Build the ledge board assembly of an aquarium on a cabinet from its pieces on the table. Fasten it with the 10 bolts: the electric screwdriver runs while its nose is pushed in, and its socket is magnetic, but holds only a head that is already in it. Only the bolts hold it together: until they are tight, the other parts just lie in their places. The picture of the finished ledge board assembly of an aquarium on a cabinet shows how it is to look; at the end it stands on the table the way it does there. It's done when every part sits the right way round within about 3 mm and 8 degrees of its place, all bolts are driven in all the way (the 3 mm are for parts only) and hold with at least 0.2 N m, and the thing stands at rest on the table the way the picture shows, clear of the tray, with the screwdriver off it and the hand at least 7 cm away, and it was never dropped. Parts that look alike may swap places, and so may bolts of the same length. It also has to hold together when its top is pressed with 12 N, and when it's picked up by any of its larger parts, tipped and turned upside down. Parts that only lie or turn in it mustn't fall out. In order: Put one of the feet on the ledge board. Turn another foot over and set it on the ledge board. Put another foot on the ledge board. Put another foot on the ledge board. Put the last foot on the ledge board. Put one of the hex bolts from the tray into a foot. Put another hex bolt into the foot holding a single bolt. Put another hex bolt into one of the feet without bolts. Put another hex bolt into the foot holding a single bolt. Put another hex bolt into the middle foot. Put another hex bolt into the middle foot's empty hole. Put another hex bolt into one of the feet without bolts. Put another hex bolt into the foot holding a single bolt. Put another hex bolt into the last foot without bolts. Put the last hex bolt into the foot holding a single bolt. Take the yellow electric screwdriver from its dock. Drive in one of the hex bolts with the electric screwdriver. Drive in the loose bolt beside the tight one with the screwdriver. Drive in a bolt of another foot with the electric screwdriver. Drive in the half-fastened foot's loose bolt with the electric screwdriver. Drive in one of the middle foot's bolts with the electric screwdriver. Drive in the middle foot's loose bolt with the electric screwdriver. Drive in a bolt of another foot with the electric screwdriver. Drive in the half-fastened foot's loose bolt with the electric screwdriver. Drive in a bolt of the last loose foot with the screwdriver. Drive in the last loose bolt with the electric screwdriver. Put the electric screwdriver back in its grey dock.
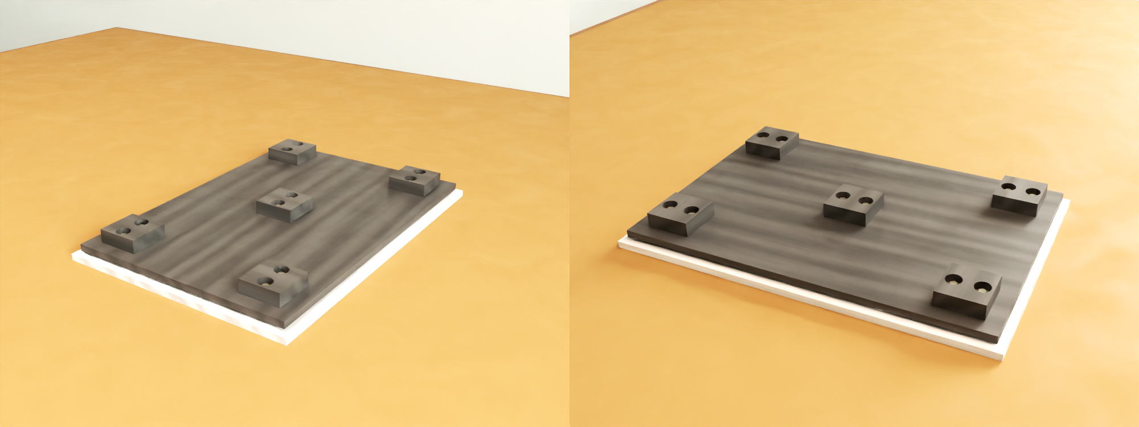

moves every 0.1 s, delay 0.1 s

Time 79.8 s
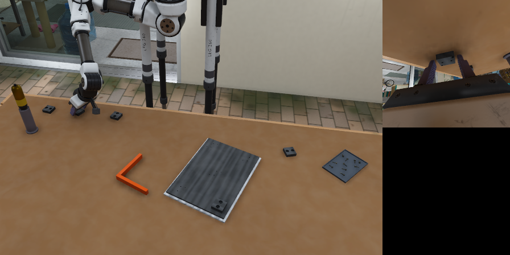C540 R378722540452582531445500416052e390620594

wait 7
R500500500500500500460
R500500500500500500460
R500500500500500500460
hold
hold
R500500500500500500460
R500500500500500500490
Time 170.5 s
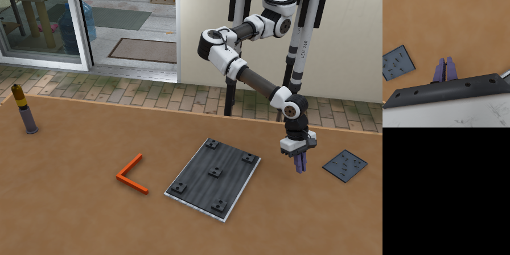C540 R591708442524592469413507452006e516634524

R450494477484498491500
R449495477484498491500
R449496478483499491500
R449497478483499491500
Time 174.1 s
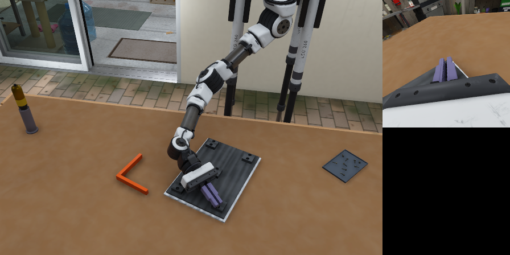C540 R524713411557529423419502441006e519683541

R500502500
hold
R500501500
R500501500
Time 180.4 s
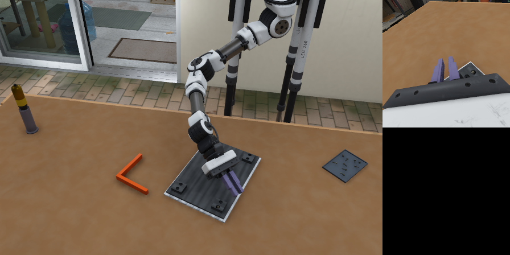C540 R542706417551549429419500442012e510675549

R550500517514499510500
R550500518514499509500
R550501518515500509500e503457474
R551502517515500510500
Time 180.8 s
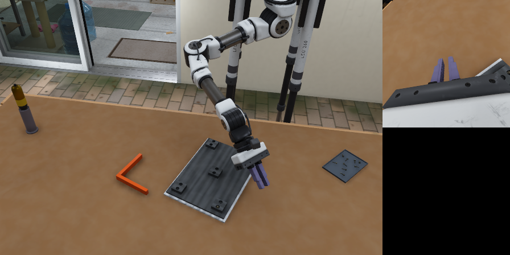C540 R563706425542569441419500441012e505654544

R551502516514500510500
R551502516514500510500
R550503517515500510500
R551504517515499510500
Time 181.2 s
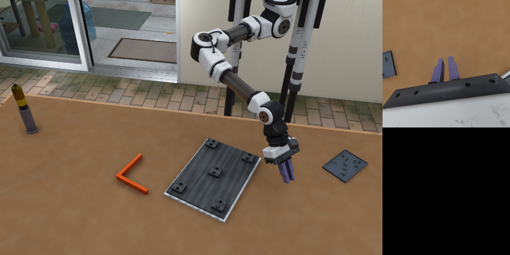C540 R584707432530585457419500442012e511640530

R551504517514499510500
R550505517514499510500
R549506517514500510500
R550506516514500510500
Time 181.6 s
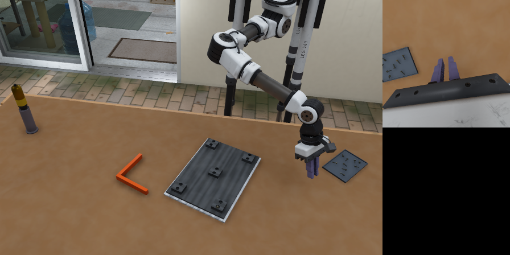C540 R606710440517596476420500441012e527632513

R550507516514499510500
R549508517514499510500
R547511517513500510500
R542514514511500509500
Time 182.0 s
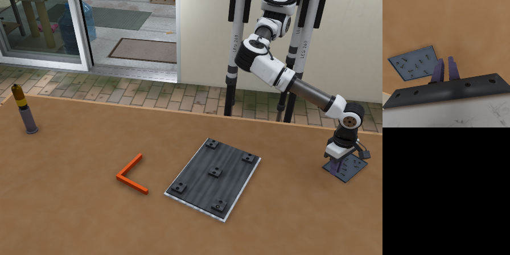C540 R627713447502600496420500440012e549631499

R531517510508499506500
R519516506505500503500
R508513503
R502509500
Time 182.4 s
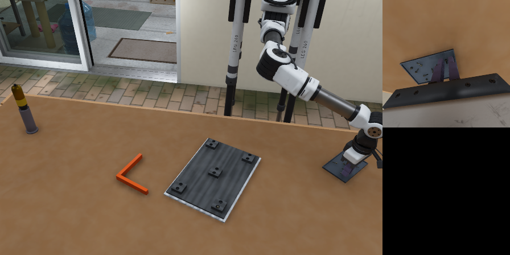C540 R638720451494600507420499440012e567636494

R500507499500500500500
R500505499
R500504500
R500503500
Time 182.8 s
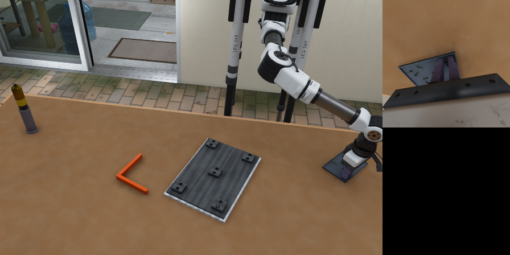C540 R638722451494600507420499440012e569638493

R500502500
R500502500
hold
hold
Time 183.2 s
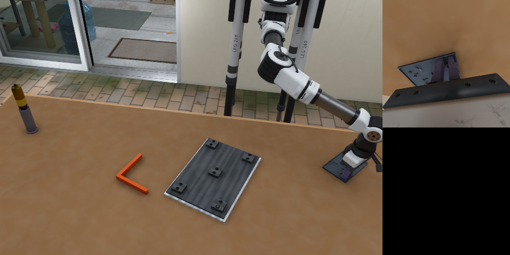C540 R638723451494600507420499440012e569638493

hold
hold
hold
hold
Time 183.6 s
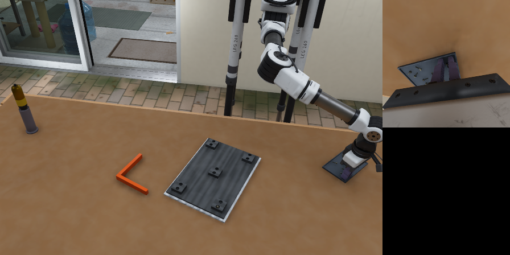C540 R638723451494600507420500440012e569638493

hold
hold
hold
hold
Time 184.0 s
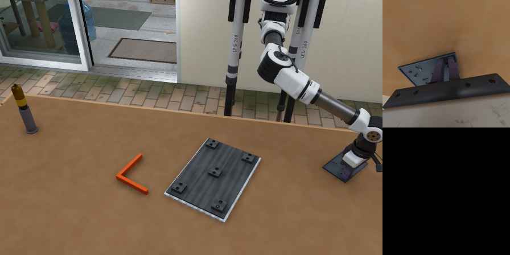C540 R638723451494600507420500440012e569638493

hold
hold
hold
hold
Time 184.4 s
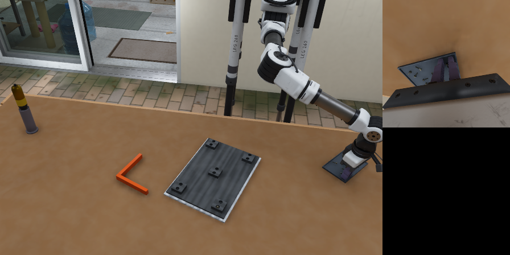C540 R638723451494600507420500440012e569638493

hold
hold
hold
hold
